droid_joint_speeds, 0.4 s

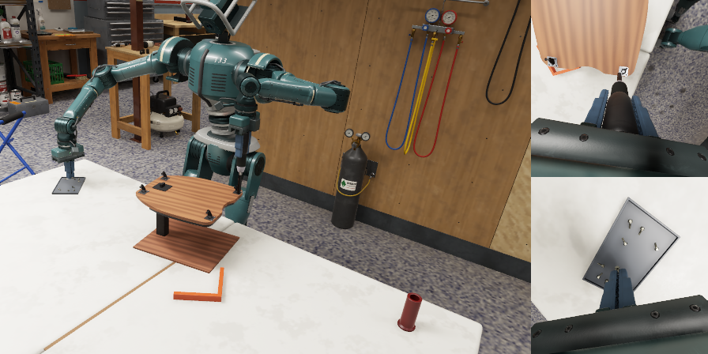R joints 54 58 -83 76 -103 62 -67, 451 -414 40, 0 0 -100, 100 -6 0, 2. L joints 94 78 -85 120 -85 97 -43, 369 344 333, 1 0 -100, -100 -8 -1, 35. Torso joints 481. Base. Camera 1405 1003 808, -80 -44 -41, -52 85 10

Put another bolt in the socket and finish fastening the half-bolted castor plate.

[0.03, 0.04, 0.01, 0.07, 0.00, 0.05, 0.03, 1.00, -0.01, 0.00, 0.00, 0.00, -0.01, -0.01, -0.01, 0.81, 0.000, 0.000, 0.000, 0.000]
